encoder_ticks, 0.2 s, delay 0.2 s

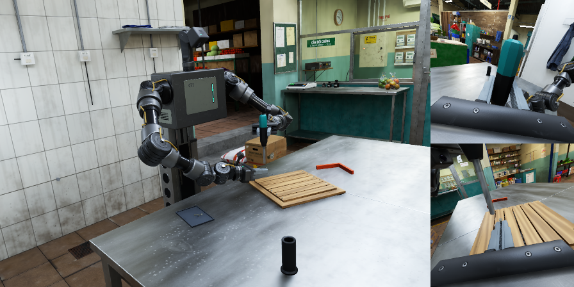R joints 59 34 -112 97 26 3 -121, 524 -10 95, 40 91 -14, 92 -40 0, 2. L joints 42 35 -67 122 3 -23 -130, 522 -5 265, 57 -82 -1, -82 -57 0, 32. Torso joints 730. Base. Camera 1369 -1083 588, -71 66 -25, 69 72 -7
2718,2434,776,3153,2347,2082,672,2,2525,2446,1280,3433,2082,1787,571,32,730,0,0,2048

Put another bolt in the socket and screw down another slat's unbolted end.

2696,2430,768,3166,2393,2069,650,3,2514,2444,1278,3424,2090,1799,558,0,731,0,0,2048
